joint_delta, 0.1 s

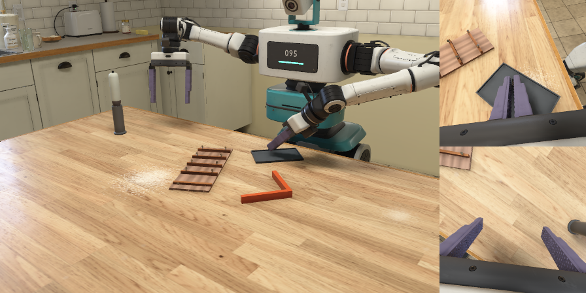R joints 137 73 -121 116 -75 84 13, 424 -328 889, 21 11 -97, 46 -89 0, 117. L joints 99 63 -111 119 -54 42 -57, 390 91 794, 0 -73 -68, -100 1 -2, 6. Torso joints 200. Base. Camera 1455 799 1275, -71 -62 -35, -65 76 -3

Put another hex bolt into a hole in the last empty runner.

R500500500500500500500500 L538469506485462524525497 B500500500
